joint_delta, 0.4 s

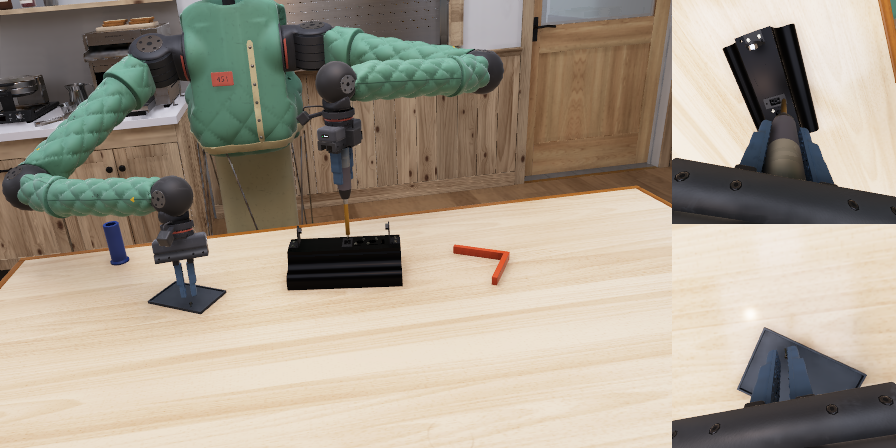R joints 56 37 -68 103 52 -86 53, 802 -128 41, 26 3 -97, 10 -99 0, 11. L joints 78 53 -76 115 -96 96 -69, 703 239 228, 1 0 -100, -76 65 -1, 31. Torso joints 664. Base. Camera 1909 113 635, -92 8 -39, 12 99 -8

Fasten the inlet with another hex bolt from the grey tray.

R500500500501500500500500 L500497500496503501498490 B500500500
